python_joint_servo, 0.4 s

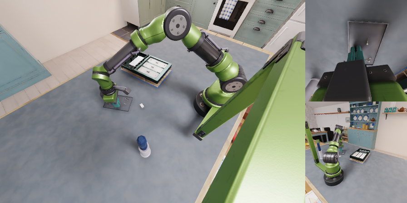R joints -30 50 19 77 -35 64 -10, 386 344 18, 0 0 -100, 71 -71 0, 6. Camera 27 448 533, 36 -41 -84, -75 -67 0
arm.servo_j([-0.527, 0.881, 0.323, 1.352, -0.609, 1.124, -0.177])
arm.gripper.move(0.006)

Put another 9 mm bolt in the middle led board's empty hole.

arm.servo_j([-0.537, 0.924, 0.317, 1.264, -0.622, 1.174, -0.211])
arm.gripper.move(0.004)
